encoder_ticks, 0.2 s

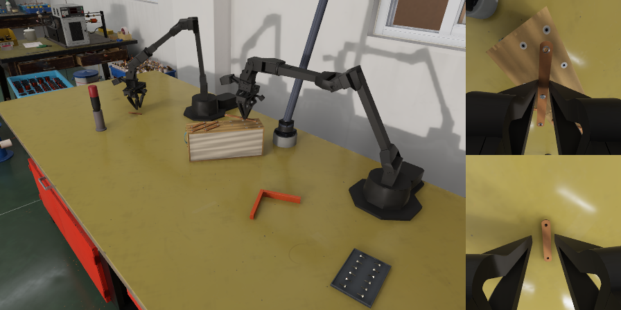R joints -39 5 121 1 53 18, 318 -676 40, 2 0 -100, 84 54 1, 28. L joints 77 32 56 -2 85 11, 189 -52 159, 6 -12 -99, 91 42 1, 12. Camera 1002 781 664, -58 -64 -50, -74 67 1
1604,2105,3430,2055,2647,2254,28,2922,2416,2680,2027,3010,2177,12

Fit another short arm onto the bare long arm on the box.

1604,2105,3429,2055,2647,2254,28,2922,2416,2681,2026,3010,2177,8
